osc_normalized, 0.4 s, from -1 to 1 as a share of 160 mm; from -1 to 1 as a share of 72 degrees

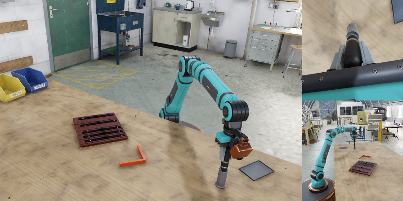R 684 600 157, 0 0 -100, -76 65 0, 32. Base. Camera 1671 808 858, -77 -47 -43, -54 84 5

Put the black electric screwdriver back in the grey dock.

[-0.001, -0.002, -0.004, 0.002, -0.002, 0.001, -0.09, 0.000, 0.000, 0.000]
